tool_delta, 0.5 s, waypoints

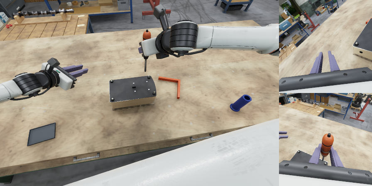R 24 336 474, -32 63 71, 91 0 41, 32. L -288 450 469, 29 51 81, 81 32 -49, 22. Base. Head -16 55. Camera 1355, 0 82 58, 100 0 0

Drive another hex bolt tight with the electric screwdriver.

R489524501503500497468 L500500500 B500500500 E500500
